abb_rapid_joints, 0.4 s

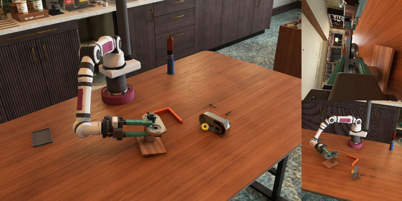R joints 46 73 73 35 112 -96, 451 -140 99, 50 85 -15, -5 -14 -99, 36. Camera 1208 -676 737, -70 52 -49, 61 79 -5
MoveAbsJ [46.5,72.8,73.0,34.9,112.0,-95.8], vmax, fine, tool0;
g_MoveTo 36.2;

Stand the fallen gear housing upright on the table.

MoveAbsJ [47.4,77.3,68.2,33.0,118.9,-98.4], vmax, fine, tool0;
g_MoveTo 0.4;
